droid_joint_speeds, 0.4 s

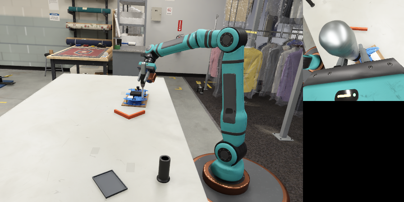R joints 53 5 104 43 93 61, 528 -363 178, 37 63 -68, 86 -51 0, 32. Base. Camera 688 991 534, -16 -93 -34, -99 15 5

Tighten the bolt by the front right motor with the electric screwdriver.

[0.00, 0.01, 0.01, 0.00, -0.02, -0.02, 1.00, 0.000, 0.000, 0.000]
